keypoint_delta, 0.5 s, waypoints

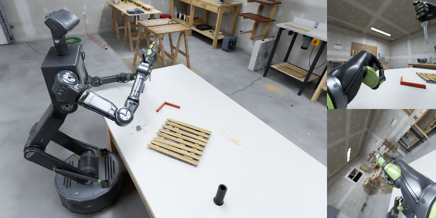R -95 509 1331, -47 -7 88, 88 -9 46, 0, tips 69 93 79, 22 41 73, 5 35 66, -11 33 64, -28 42 72. L -114 831 1504, 70 31 -64, -57 78 -26, 0, tips 18 -39 106, 19 -52 108, 6 -43 69, -10 -41 62, -21 -40 55. Base. Camera 942, 2 59 81, 100 -4 0

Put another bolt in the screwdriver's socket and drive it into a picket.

R499499500498502498506501502t496502500i500501496m500502495r500503498l500501499 L506497474501474489504483500t500498499i500501500m500500499r500500500l500500500 B500500500
